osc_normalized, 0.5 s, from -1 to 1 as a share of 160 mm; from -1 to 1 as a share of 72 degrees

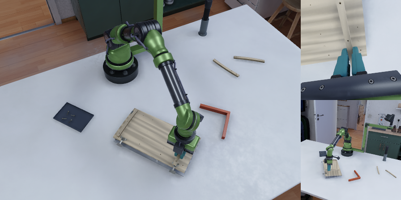R 539 12 84, 2 -3 -100, 81 58 -1, 11. Camera 854 -260 967, -53 26 -81, 45 90 0

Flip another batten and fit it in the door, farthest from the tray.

[0.042, 0.034, -0.047, 0.000, 0.000, 0.000, 1.00]
